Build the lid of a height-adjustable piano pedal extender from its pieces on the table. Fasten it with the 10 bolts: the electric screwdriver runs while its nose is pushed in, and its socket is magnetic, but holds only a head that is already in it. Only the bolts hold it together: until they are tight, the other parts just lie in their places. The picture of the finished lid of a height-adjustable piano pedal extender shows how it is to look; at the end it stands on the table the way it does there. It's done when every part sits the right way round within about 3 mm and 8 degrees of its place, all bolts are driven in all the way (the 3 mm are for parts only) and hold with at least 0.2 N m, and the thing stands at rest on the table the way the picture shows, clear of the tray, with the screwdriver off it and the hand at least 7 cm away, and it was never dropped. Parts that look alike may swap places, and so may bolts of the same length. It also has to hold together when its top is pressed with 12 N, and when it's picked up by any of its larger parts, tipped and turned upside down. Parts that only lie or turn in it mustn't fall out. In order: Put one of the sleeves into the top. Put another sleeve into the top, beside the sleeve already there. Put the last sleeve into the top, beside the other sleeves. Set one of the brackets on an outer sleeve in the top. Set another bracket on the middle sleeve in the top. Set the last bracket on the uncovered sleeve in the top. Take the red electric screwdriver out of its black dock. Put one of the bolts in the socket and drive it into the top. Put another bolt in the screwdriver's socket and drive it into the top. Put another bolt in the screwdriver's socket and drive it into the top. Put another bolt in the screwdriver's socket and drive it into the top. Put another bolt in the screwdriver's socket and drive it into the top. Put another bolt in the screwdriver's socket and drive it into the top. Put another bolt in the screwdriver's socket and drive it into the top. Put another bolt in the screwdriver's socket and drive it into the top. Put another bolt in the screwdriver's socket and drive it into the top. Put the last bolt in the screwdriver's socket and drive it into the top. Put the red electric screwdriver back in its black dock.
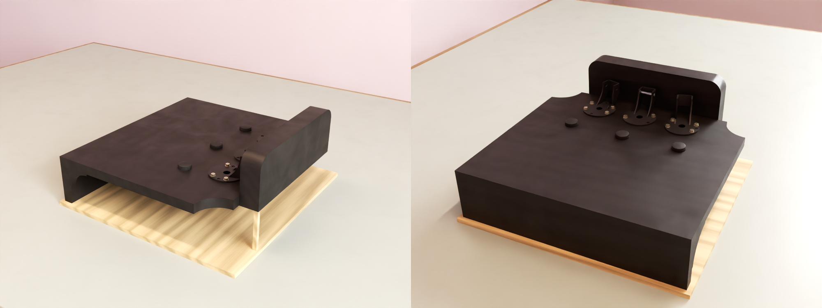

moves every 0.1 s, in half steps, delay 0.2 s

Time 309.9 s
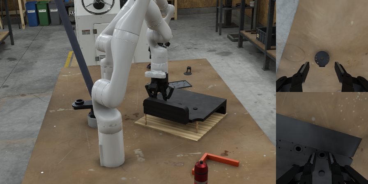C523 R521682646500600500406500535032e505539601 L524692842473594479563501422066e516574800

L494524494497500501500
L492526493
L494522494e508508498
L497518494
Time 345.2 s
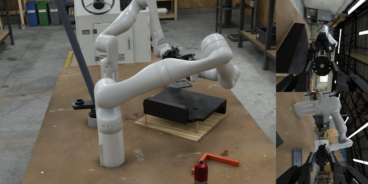C523 R550655705441506581505401511038e570603584 L550657719520491402506401510048e511591815

R486502517
R491500511
R495500509
R497502505
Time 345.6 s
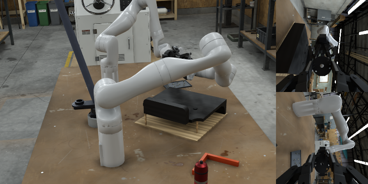C523 R546656710441508580504401512038e569603587 L550657719520491402506401510048e511591815

R499502502
hold
R500500500500500500462
hold
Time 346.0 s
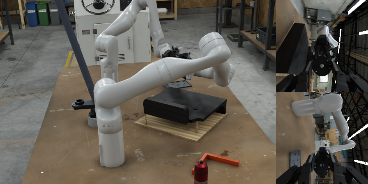C523 R546656711441508580504401512038e569603588 L550657719520491402506401510048e511591815

hold
hold
hold
hold
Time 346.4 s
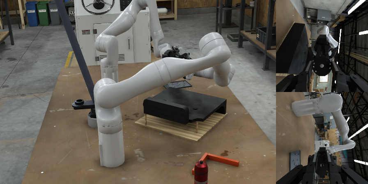C523 R546656711441508580504401512022e569603588 L550657719520491402506401510048e511591815

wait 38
L500498500500500500517
hold
hold
L500500500
hold
R501498498 L500502504
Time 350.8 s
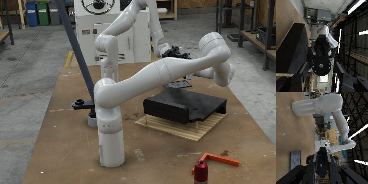C523 R546656711441508580504401513022e569603588 L550657719520491402506401510066e511591815

R504498493 L498502512
R510498483497498498500 L496502523502500497500
R517500470492494493500 L496502535506498494500
R517498462485488489500 L497502542510498490500
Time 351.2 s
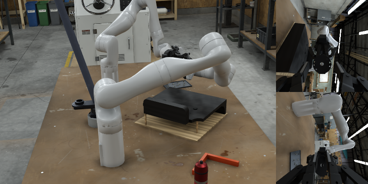C523 R546656710441508580504401513022e569603588 L550657721520491402506401510066e511591815

R511498453480482486500 L496506544518498485500
R501496450477480484500 L497506542524500479500
R495498449475478483500 L501506539527498476500
R488498449473476482500 L503504539529500477500
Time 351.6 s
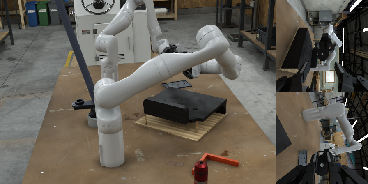C523 R549656701435522573495403524022e567596587 L549658730521499402496400500066e506587816

R483500449473476482500 L505504540529500477473
R480502450473478482500 L506502538530502476500
R477502448473478482500 L508504539530504476500
R476500449473476482500 L509504537530506476500
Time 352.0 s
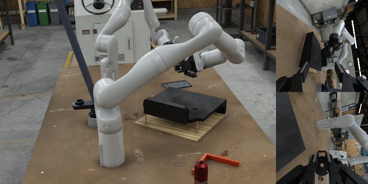C523 R547656690429542556478411540022e561585591 L550659738523515404479404480062e499577813

R473500450473476482500 L509506540529506477500
R473500450473476482500 L509506540529508477500
R475502451473478482500 L510504538529508477500
R474504453473478482500 L511506536529508477500
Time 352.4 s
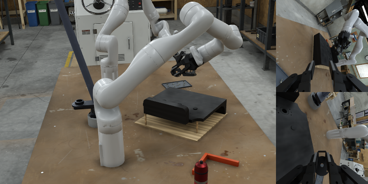C523 R542656679428560535460423551022e554575596 L552660747523532408461416461039e495569808

R470506451473476482500 L511506536531510478500
R470504451473476482500 L511506536530512480500
R470504451471478481500 L513504537530514480500
R471506454473478482500 L511508536530514480500
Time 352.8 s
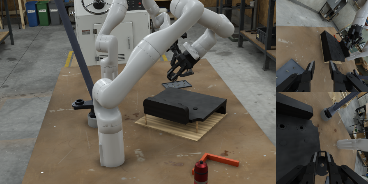C523 R536657668433573511443440556022e546568602 L554661755523548415445435448039e492562804

R471508454473478482500 L511508536530514480500
R471510454473478482500 L510508535529516482500
R472510456473478482500 L513506537530518483500
R472514456473476482500 L514506536530518485500
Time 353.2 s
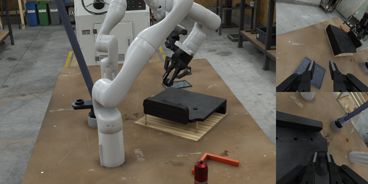C523 R530658658443581486428459556022e537562609 L556663763523561424431456443039e490558800

R471516458473476482500 L512506535530518485500
R472520461473478482500 L511508534529520486500
R475524463473478482500 L514506536529520486500
R481532469475480483500 L514508536530520487500
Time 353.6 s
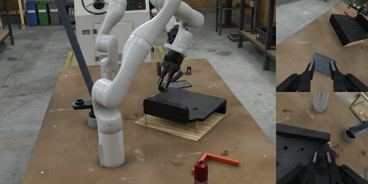C523 R524661649457582462416479550022e528559616 L559665771521574436419477446039e490554795

R485540478478482485500 L517508539530522487500
R489542487483486490500 L516508537529524489500
R491538495490490494500 L513510537528522491500
R496530500496494495500 L515508534529524494500
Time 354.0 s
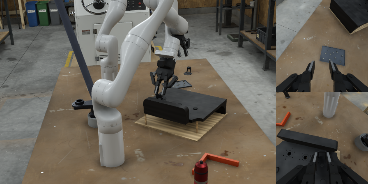C523 R521668643472578444408496540022e522561625 L563666779520584449410496457039e491551791

R499520497 L512510535529524494500
R499512497500500500500 L514510536529524494500
L513510537528524495500
L517510535527526497500
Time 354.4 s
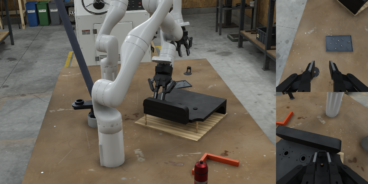C523 R520674643477577440407500536022e520565631 L565668786517592464404508474039e493550788

R502500501 L515512534529528498500
L513516530528528500500
L514516531528526500500
L513518533527526501500
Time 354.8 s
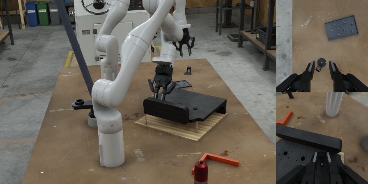C523 R520675643476577440407500537022e521565631 L569671794514597480401514497039e497549785

L515520530527528501500
L512522528526528503500
L510522527527528506500
L508526523527526506500
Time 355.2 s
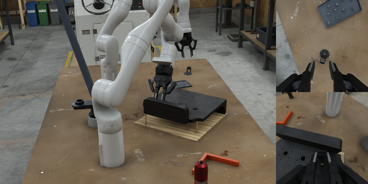C523 R520675643476577440407500537022e521565631 L572675801511599497403512519039e502550782

L506530517522524506500
L502532513518518505500
L501532510513512505500
L501526505508506502500
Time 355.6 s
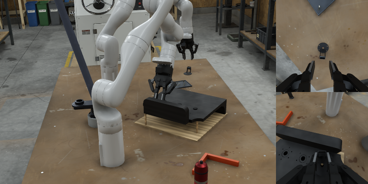C523 R520675643476577440407500537022e521565631 L574681806508599511408503539039e508551778

L500520504
L501514503
L502510501
hold
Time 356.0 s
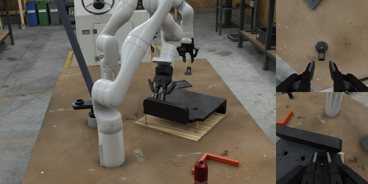C523 R520675643476577440407500537022e521565631 L574686807507598516409500542039e513554777

hold
hold
hold
hold
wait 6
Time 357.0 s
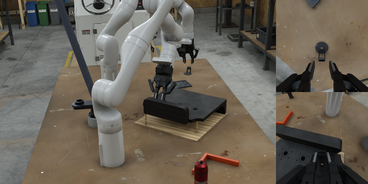C523 R520675643476577440407500537022e521565631 L574686807507598516409500542039e513554777

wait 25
R498502499
R498504499
R498504499
R499504497
R501504498
R500504500
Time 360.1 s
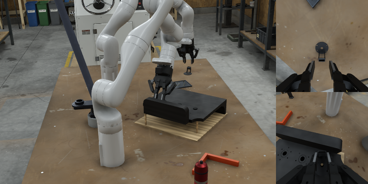C523 R520675642476577440407500537022e521565631 L574686807507598516409500542039e513554777

R500504500
R498504499
R500504500
hold
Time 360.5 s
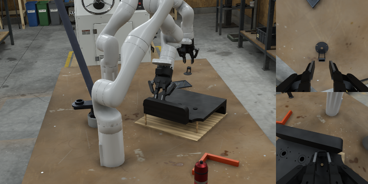C523 R520676642476577440407500537022e521566631 L574686807507598516409500542039e513554777

R500502500
R498502499
R501502498500500500515
R501502498499500502510
hold
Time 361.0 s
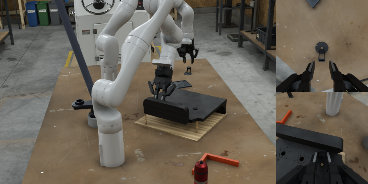C523 R520677642476577440407500537022e521566631 L574686807507598516409500542039e513554777

hold
hold
hold
hold
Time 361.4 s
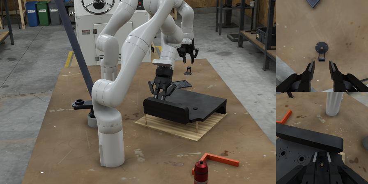C523 R520677642476576440407499537022e522566631 L574686807507598516409500542039e513554777

hold
hold
R499500502
hold
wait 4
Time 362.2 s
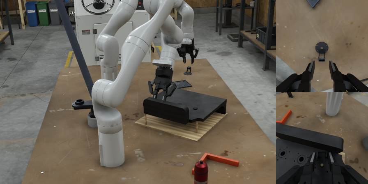C523 R520677642476576440407499537032e522566631 L574686807507598516409500542039e513554777

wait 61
L500502500
L502504501
L502510501
L503514502
L502520504
L501526505
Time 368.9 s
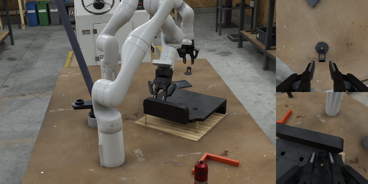C523 R520677642476576440407499537032e522566631 L574688807507598516409500542039e514555777

L501530505
L502524504
L501518503
L499514502
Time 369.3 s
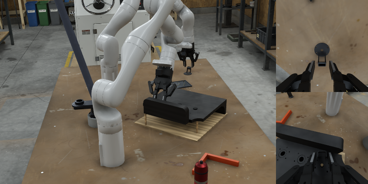C523 R520677642476576440407499537032e522566631 L575693808507598516409500542039e517558779

L499510502
hold
hold
L500500500500502500461
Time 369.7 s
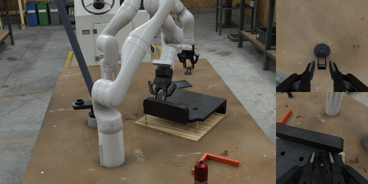C523 R520677642476576440407499537032e522566631 L575696809507598516409500542039e518559780

hold
hold
hold
hold
hold
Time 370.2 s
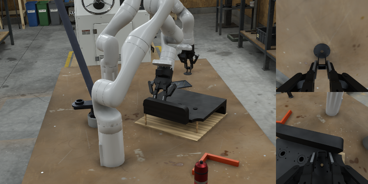C523 R520677642476576440407499537032e522566631 L575696809507598516410500543024e518559780

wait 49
R501494503 L498494499
R502488508 L499486497498498499500
R509472512500502496500 L498470492498494499500
R519456511499508493500 L497458482498488499500
R528446495502514488500 L492452466497480498500
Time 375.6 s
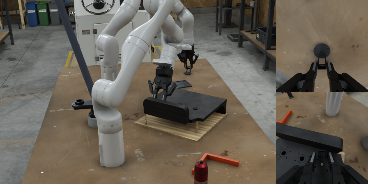C523 R520676643476576440407499537032e522566631 L575695808507598516410500543024e517559780

R535448471503522483500 L488452452496472500500
R537454447503526479500 L485458438494468499500e487464446
R541464429503530479500 L486464428495466497500
R539474419505530480500 L483472426494464499500
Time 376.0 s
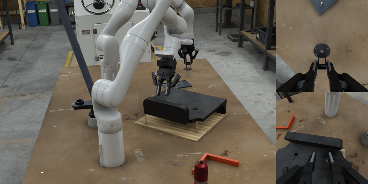C523 R525666642477579443411507546032e519560625 L573685802506599514404502529024e513552774

R540482414506532478506 L483474426494464499500
R537486415503532479500 L481478425494464499500
R539486416503532479500 L481480420494464499500
R537490415505532480500 L482482423494462499500
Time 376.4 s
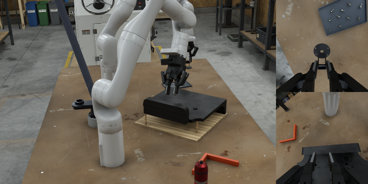C523 R534660625478584451426518565032e515548610 L569679786505599512400504503024e510546762

R538492413506532481500 L484482424494464499500
R537496411505532482500 L484484424496464500500
R538494409504534481500 L485484422496464500500
R538498409504534484500 L481484420496464500500
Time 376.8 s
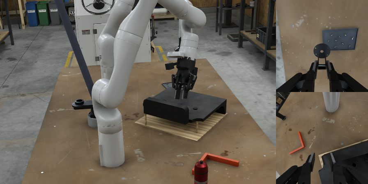C523 R542658606480589459447525581038e511540596 L566674769503600509403505475024e507541752

R539500412504534484500 L480484422496462500500
R536502412504534484500 L479488419495464501500
R537502411506534485500 L479488419496464500500
R536504408506534485500 L477490420495464501500
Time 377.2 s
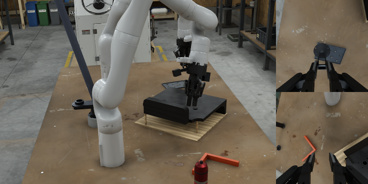C523 R550658587481592467473527592038e508537586 L561671752501600506414504449024e503538743

R534504409506536485500 L477488420496464500500
R535504410505536487500 L481486420496464502500
R539504407507536488500 L483486421496462502500
R536508408508536491500 L485488422496462502500
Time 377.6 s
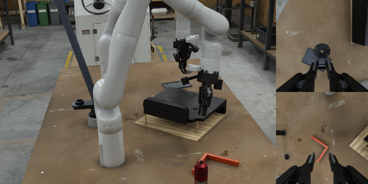C523 R557658568484596476501525597038e507535578 L557669735500600503431502428024e499536735

R534506409506536490500 L481492420495464501500
R534508411506536490500 L480492417496464502500e484498459
R535508410508536491500 L481488416496464502500e481498448
R534512411508536493500 L481486416496464502500
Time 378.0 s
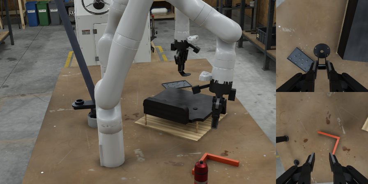C523 R565660548486598485529519594038e512537571 L553666718498600500454499411024e496535729

R535514414508536493500 L479488419498464503500
R535514414507536495500 L480492422498464503500
R535514414507536495500 L483494421498464503500
R535516414507536495500 L482494423498464503500
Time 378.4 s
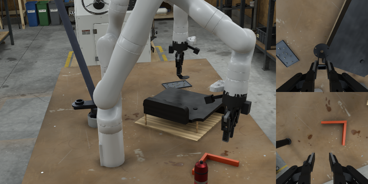C523 R572662529488599494554511584038e520541562 L548664700496600498479497402024e493535720

R535520410507538495500 L480492422498464503500
R534526409508538498500 L482494418496464502500
R532530408510536499500 L480500417497464505500
R532538415510536499500 L480502417497464505500
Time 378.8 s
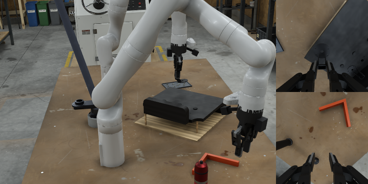C523 R580665510491600502575505566038e531549550 L544662684495600495507496400024e491535714

R532544419510538499500 L480498417497464505500
R528552435510534499500 L483498421499462506500
R517556450507530499500 L484500424499462506500
R511554472504522500500 L485502422499464506500
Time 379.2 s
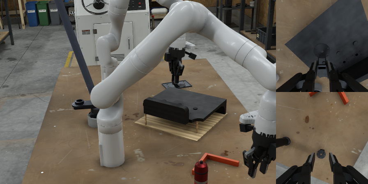C523 R587673492493599512590501543038e540564533 L540662666493599492534495406024e491537706

R504548489503514499500 L481504420499464506500
R502534497 L480508422499464506500
R499522502 L480512422499464506500
R499510502 L482520430499468506500
